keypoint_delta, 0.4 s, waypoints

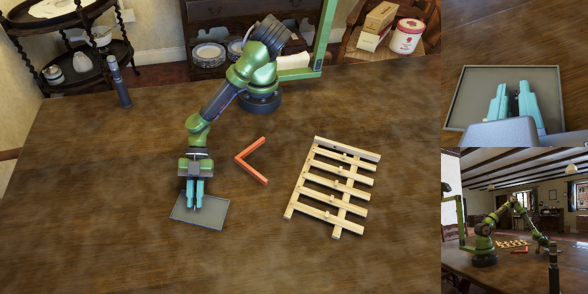R -100 727 445, -6 59 -81, -100 0 7, 15. Camera 1508, -3 74 67, 100 4 0

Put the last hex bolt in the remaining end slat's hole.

R500500500484500501514500499
